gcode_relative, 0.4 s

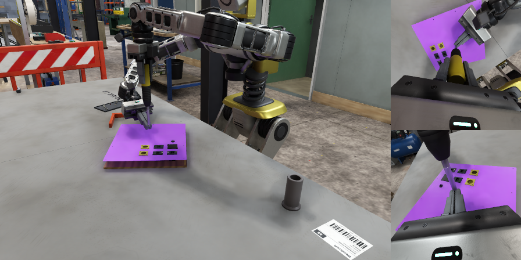R 434 -15 78, 0 91 -42, 100 0 0, 1. L 434 -5 251, 0 0 -100, -87 -50 0, 30. Base. Camera 836 921 485, -50 -77 -39, -84 55 0

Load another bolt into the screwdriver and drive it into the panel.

T1 G91 G1 X0.2 Y-0.1 Z-1.0 A0.0 B0.0 C0.0 S12.4
T2 G91 G1 X0.0 Y0.0 Z0.0 A0.0 B0.0 C0.0 S20.5
